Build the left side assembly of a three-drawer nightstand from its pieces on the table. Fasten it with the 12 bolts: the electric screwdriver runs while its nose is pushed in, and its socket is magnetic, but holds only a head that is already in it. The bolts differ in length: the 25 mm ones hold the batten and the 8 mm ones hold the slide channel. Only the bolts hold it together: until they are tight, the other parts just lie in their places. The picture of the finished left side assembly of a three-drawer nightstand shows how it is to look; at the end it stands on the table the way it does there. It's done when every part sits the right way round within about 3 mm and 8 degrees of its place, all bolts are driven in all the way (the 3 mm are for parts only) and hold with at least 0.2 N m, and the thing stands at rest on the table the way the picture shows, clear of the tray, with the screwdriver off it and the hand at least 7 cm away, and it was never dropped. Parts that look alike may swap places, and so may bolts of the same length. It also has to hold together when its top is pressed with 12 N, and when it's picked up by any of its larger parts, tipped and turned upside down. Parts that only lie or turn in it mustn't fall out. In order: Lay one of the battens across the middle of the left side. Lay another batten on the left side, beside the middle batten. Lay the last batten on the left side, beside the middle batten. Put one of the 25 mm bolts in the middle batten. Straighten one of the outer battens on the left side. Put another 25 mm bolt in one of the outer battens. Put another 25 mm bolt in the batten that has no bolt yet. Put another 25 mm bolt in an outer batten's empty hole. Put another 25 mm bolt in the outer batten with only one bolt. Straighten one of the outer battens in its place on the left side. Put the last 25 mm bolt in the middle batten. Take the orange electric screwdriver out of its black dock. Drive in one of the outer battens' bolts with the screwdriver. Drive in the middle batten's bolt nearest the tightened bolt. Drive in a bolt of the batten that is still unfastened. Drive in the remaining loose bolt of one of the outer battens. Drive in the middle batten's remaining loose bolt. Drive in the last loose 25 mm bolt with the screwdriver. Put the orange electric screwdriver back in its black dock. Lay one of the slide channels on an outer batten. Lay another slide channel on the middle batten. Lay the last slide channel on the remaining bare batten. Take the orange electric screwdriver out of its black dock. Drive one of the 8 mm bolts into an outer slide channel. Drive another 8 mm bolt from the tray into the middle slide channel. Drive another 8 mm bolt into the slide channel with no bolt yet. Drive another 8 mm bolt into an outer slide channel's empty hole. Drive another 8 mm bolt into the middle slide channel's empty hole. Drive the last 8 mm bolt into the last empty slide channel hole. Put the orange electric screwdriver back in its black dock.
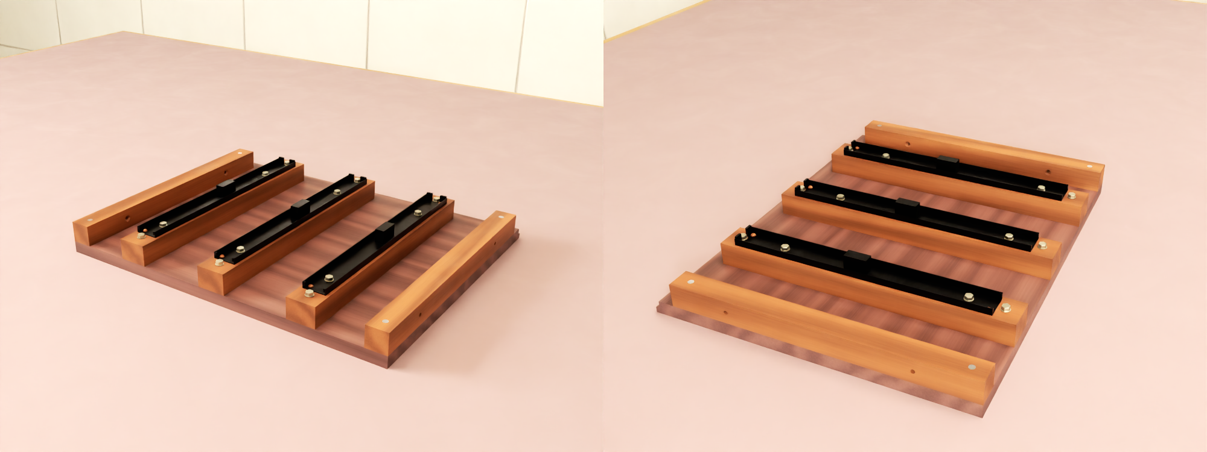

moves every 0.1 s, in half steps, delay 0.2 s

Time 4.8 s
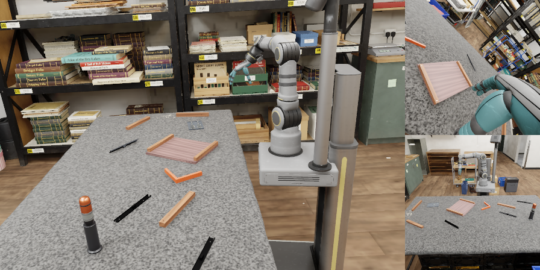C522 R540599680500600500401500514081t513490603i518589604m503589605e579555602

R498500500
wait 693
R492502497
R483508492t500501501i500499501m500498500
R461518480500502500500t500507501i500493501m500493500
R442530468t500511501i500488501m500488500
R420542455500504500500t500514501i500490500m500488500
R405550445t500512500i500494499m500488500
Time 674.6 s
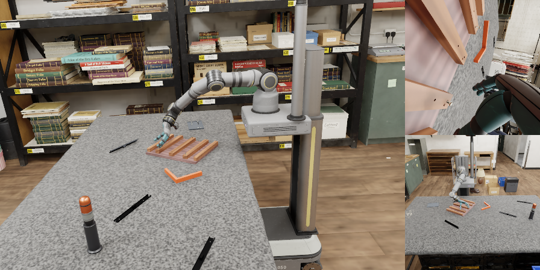C522 R428669664428564475533500406081t512489603i517589604m503589605e507593669

R502498502500508498500t500512501i500488501m500488500
R502498504501516494500t500512501i500487500m500488500
R505498505503526492500i500489500m500488500
R505496507503534488500t500506499i500490500m500489500
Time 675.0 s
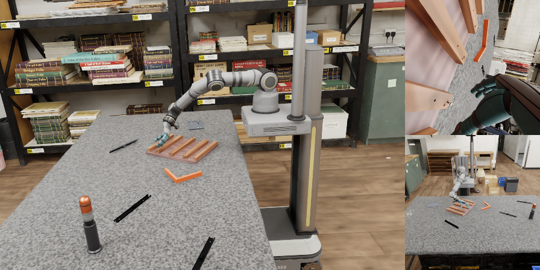C522 R428669665427565476531500405070t512497604i517579606m504580605e507592668

R507498509502542486500t500504498i500495500m500495500
R507498509502546484500t500507499i500496500m500496500
R509498509502550482500t500503500i500496500m500497500
R509496509500550482500t501513499i500488499m500493499
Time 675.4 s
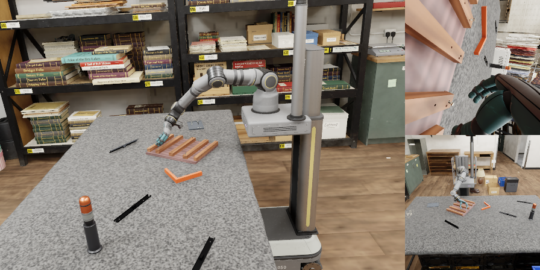C522 R429669666429569490513500401050t513506605i517568605m504569605e508587664

R507496511500550482500t502523496i500484497m500491498
R507498509498550482500t500501500i501503500m500501500e519472470
R505498509496550482500
R505498511496550482500i500510501
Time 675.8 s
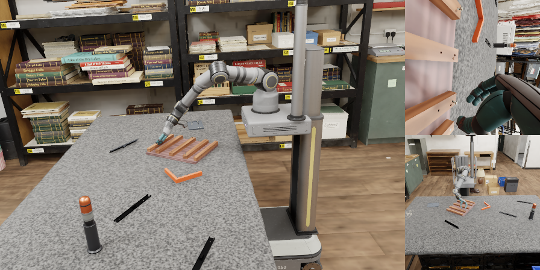C522 R430669668436576509486500401023t514523603i517555604m504561604e511581659

R505496511494548485500
R506496513494548485500
R505498511492548485500
R506498513490550485500
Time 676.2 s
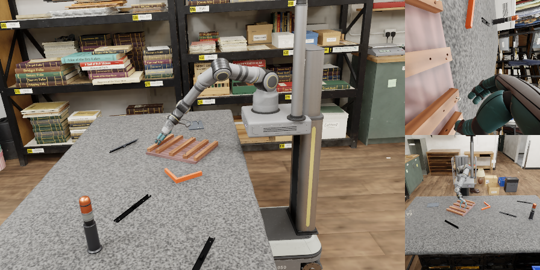C522 R432669670447582523460500408041t513513604i518566605m504566605e514577656

R506498513490550485500
R506498513488550485500e509484493
R506498513488550487500
R506498513486550487500
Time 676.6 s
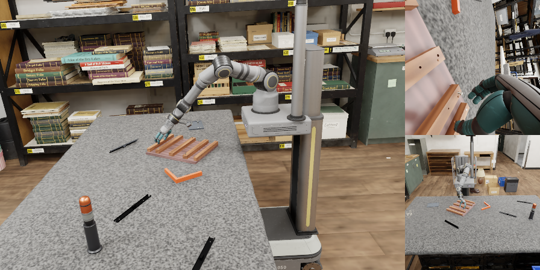C522 R433669672462587531437500422041t513513604i517566605m504566605e516574654

R506498513487550489500
R506496515487548489500
R506496515485548492500
R506496515485548492500
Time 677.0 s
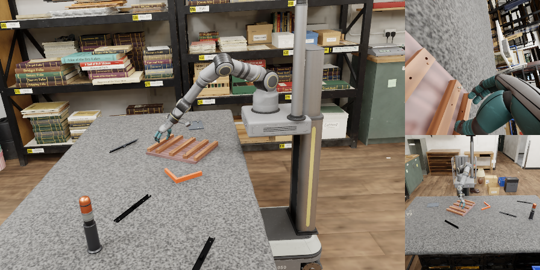C522 R434669674477592533418500442041t513513604i517566605m504566605e517572654

R506498515483550492500
R506498515483550494500
R506498517483550496500
R508498517483548496500
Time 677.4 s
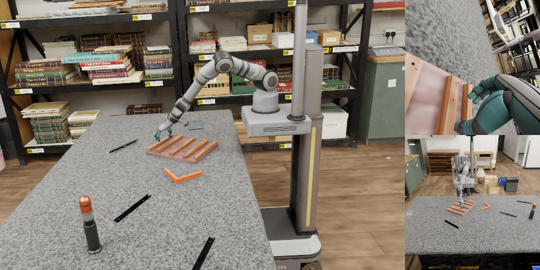C522 R435669677489595529406500466041t513513604i517566605m504566605e517569657

R508498517484548498500
R506498517482550498500
R506500515482550500500
R506498515482550500500
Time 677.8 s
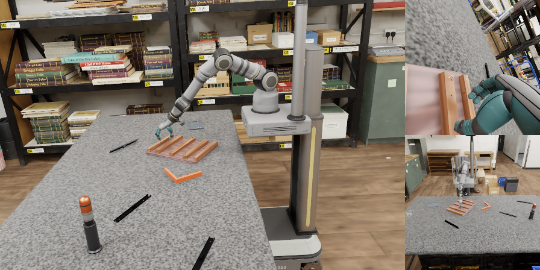C522 R437668679498597522400500492041t513513604i517566605m504566605e517566661

R508498515482548502500
R508498517482548504500
R510498517484548504500
R510498515484546504500
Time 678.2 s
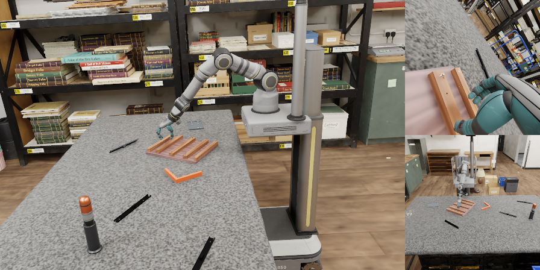C522 R438668681502599512402500519041t513513604i517566605m504566605e517566663

R508498515487542506500
R505498511489534505500
R505500507493524505500
R503500506496514502500
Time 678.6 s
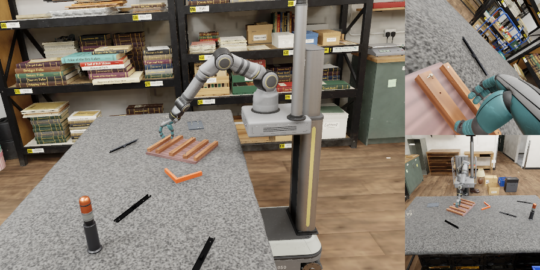C522 R440668683502600503409500543041t513513604i517566605m504566605e517566661

hold
hold
hold
hold
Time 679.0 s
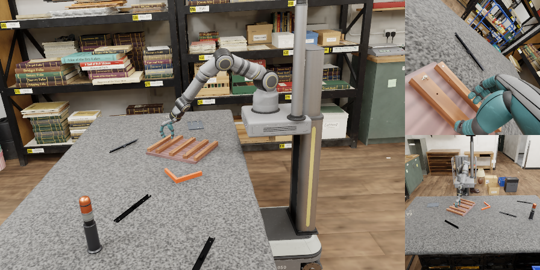C522 R440668684500600501413500550041t513513604i517566605m504566605e517566660

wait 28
R500504502
R498510502
R498520504498502500500
R496528504
R496538504
R498542504
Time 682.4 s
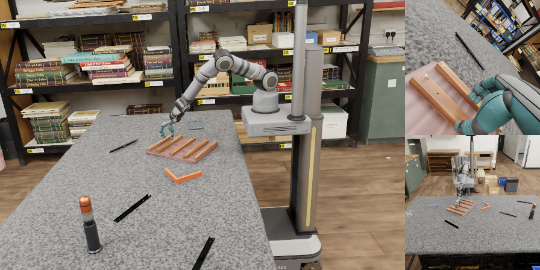C522 R440670684500600501413500550041t513513604i517566605m504566605e517567659

R498542504
R500536502
R500526500
R500518500
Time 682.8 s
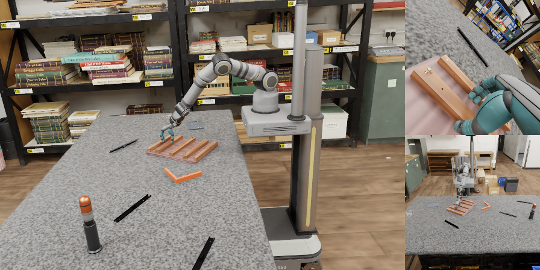C522 R440676685500600500414500551041t513513604i517566605m504566605e515572658

hold
hold
hold
hold
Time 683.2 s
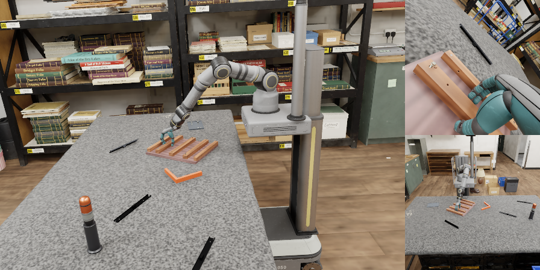C522 R439680684500600500414500550041t513513604i517566605m504566605e514576657

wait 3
Rt500505500i500496500m500496500
Rt500506500i500495500m500495500
hold
Rt500505500i500496500m500495500
Rt500504500i500496500m500495500
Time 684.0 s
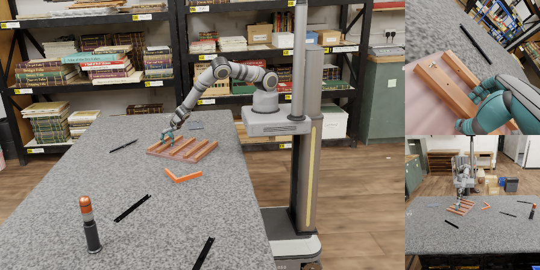C522 R439680684500600500414500550035t513516605i517563605m504563605e514576657

Rt500504500i500496500
Rt500504500i500496500m500495500
Rt500505500i500496500m500495500
Rt500499500i500496500m500501500
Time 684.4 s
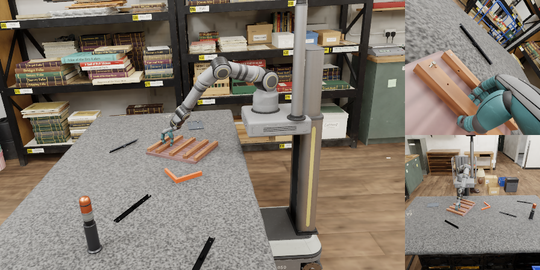C522 R439680684500600500414500550025t513521605i517559605m504558605e514576657

Rt500504499i500499500m500499500
Rt501509498i500497499m500498499
Rt501513496i500495498m500496498
Rt501511497i500494498
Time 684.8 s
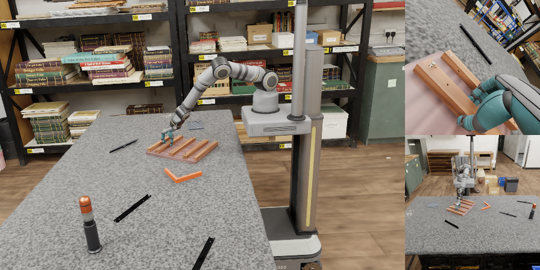C522 R439680685500600500414500550023t513521605i517556605m504557605e514576657

Rt501511497i500493498m500495498
Rm500495499
hold
hold
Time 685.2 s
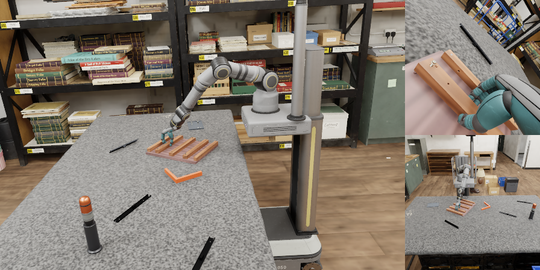C522 R439680685500600500414500550021t513523604i518557605m504557605e514576657

hold
hold
hold
hold
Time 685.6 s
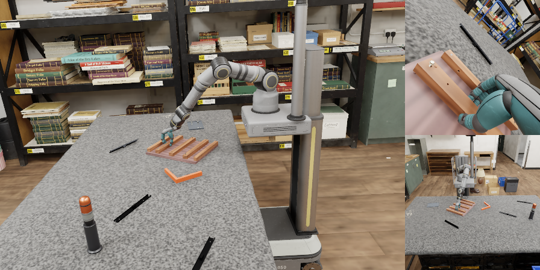C522 R439680685500600500414500550020t513524604i518556605m503556605e514576657

hold
hold
hold
hold
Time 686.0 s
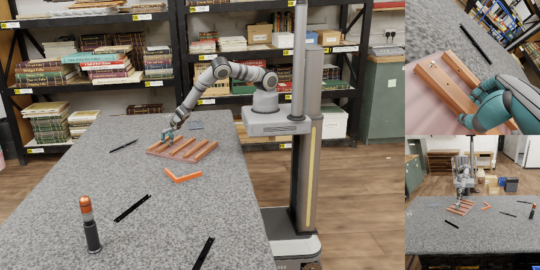C522 R439680685500600500414500550020t513524604i518556605m503556605e514576657

hold
Rt500509498
hold
hold
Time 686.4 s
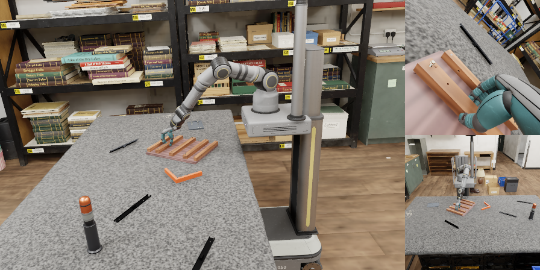C522 R439680685500600500414500550017t513525604i518555605m503555605e514576657

hold
hold
hold
Ri500494499m500496499
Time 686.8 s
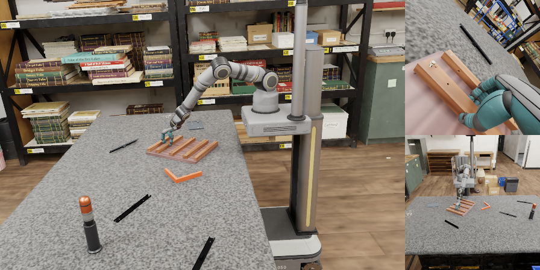C522 R439680684500600500414500550017t513525604i518555605m503555605e514576657

hold
hold
Rt501509498
hold
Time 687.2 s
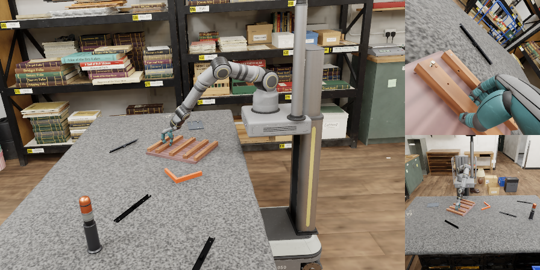C522 R439680685500600500414500550016t513526604i518554605m503554605e514576657

hold
hold
Rt500510497i499494498m500496498
hold
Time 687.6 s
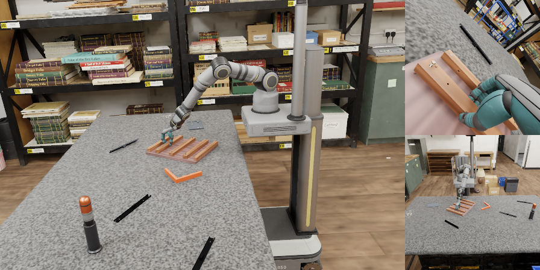C522 R439680685500600500414500550015t513526604i518554605m503554605e514576657

hold
R502500502m500496499
R502500500500498500500
R502502500
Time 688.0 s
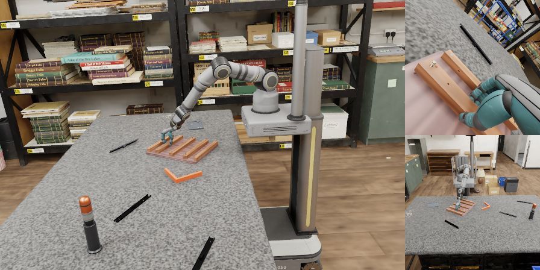C522 R439680684500600500414500550015t513527604i517553605m503554605e514576657

hold
R504500500500498500500
hold
hold
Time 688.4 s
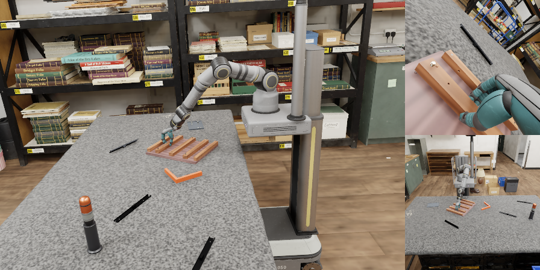C522 R440680684500600500413500550015t513527604i517554605m503554605e514576657

Rm501495498
hold
Rt501508497
hold
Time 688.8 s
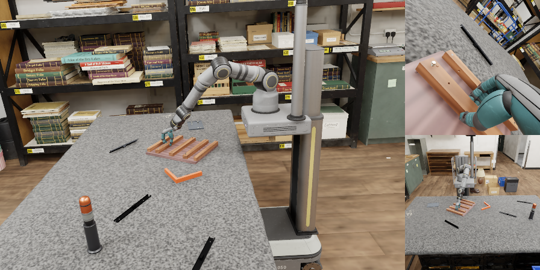C522 R440680684500600500413500549015t513527604i517554605m503555605e514576657

hold
Rt500508498
hold
hold
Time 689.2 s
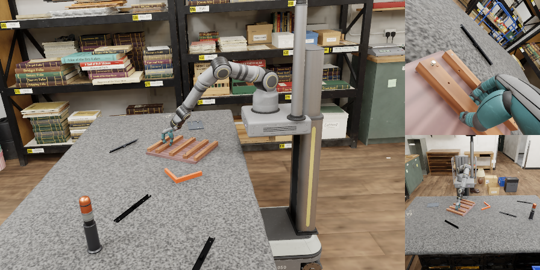C522 R440680684500600500413500549015t513527604i517554605m504555605e514576657

hold
hold
Rm500494498
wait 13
Rt499508498
hold
hold
hold
hold
hold
hold
hold
hold
hold
R502498500498500500500
Ri500493499
hold
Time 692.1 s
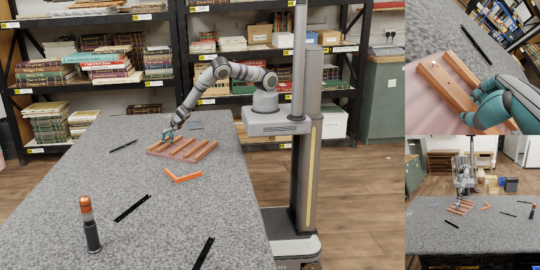C522 R440680684500600500413500549015t513527604i517554605m504555605e514576657

R502498500498500500500
Ri500493498
R502498500498500500500
hold
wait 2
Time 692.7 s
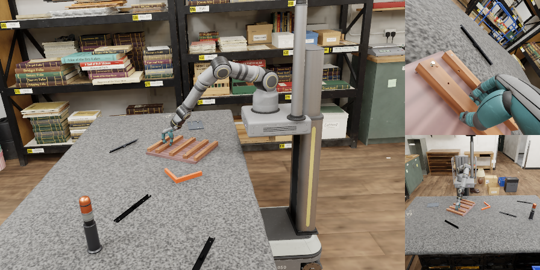C522 R440680684500600499413500549015t513527604i518554605m504555605e514575657

hold
Rt500507498
hold
hold
hold
Rm500493497
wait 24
R500498500
hold
R498496500
hold
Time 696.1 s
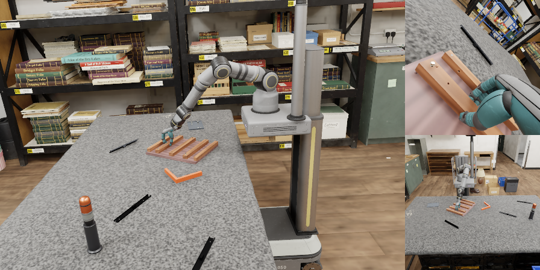C522 R440680684499600499413500549015t513527604i518554605m503555605e514575657

R498494502
R500494502
R500494502m500495498
R500494502
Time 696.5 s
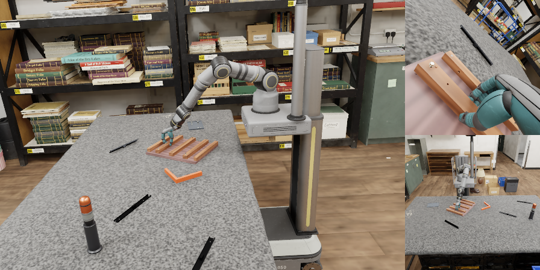C522 R440679684500600499413500549015t513526604i517553605m503554605e514575658

hold
hold
hold
hold
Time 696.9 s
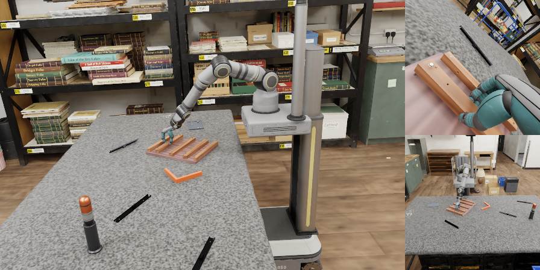C522 R440679684500600499413500549015t513526604i517553605m503554605e514574658

hold
hold
hold
hold
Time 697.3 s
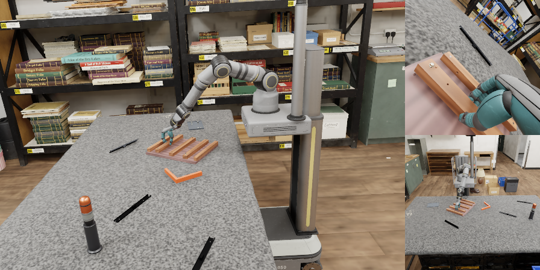C522 R440679685500600499413500549015t513526604i517553605m503554605e514574658

hold
hold
hold
hold
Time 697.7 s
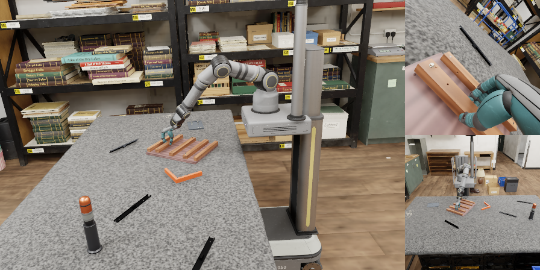C522 R440679685500600499413500549015t513526604i517553605m503554605e514574658

hold
hold
hold
hold
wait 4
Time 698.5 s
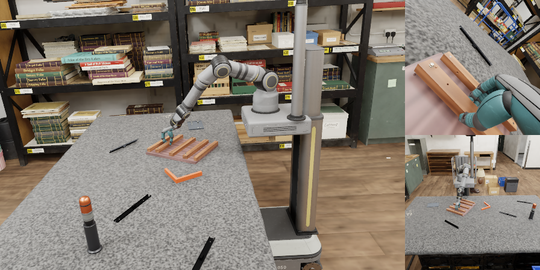C522 R440679685500600499413500549015t513526604i517553605m503554605e514574658

hold
hold
Rt501509497
hold
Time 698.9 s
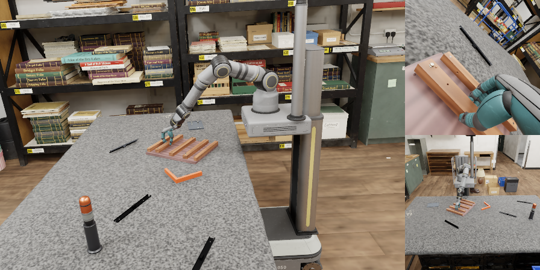C522 R440679685500600499413500549015t513526604i517553605m503554605e514574658

hold
hold
hold
hold
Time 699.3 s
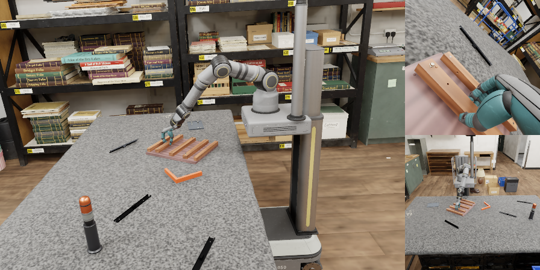C522 R440679685500600499413500549015t513526604i517553605m503553605e514574658

hold
hold
hold
Rt500509498
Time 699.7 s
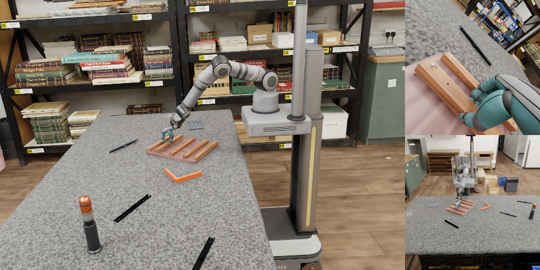C522 R440679685500600499413500549015t513526604i517553605m503553605e514574658

hold
R500500500
R500500500500498502500t501510497i500494498
R502500500
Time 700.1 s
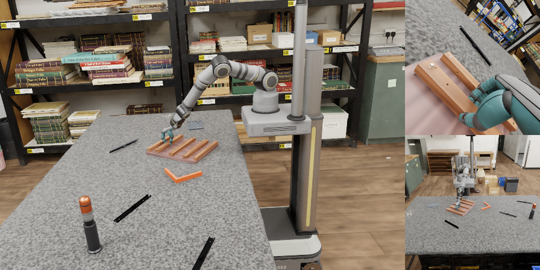C522 R440679685500600499413500549015t513526604i517553605m503553605e514574658

R502500500500498504500
R502500500502498504500
R502500498
R502500500
